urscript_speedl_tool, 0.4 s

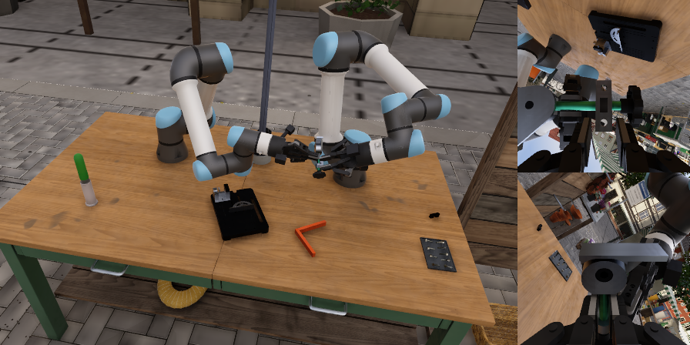R 208 733 1091, 96 10 -24, -2 -88 -47, 9. L 252 722 1039, -85 46 25, -1 47 -88, 25. Camera 1048, 2 60 80, 100 -3 0

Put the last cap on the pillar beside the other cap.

speedl(in_tool([0.000, 0.000, 0.000, 0.00, 0.00, 0.00]), a=5) # right
rq_move(254) # right
speedl(in_tool([-0.001, -0.002, -0.037, 0.00, 0.00, 0.00]), a=5) # left
rq_move(181) # left
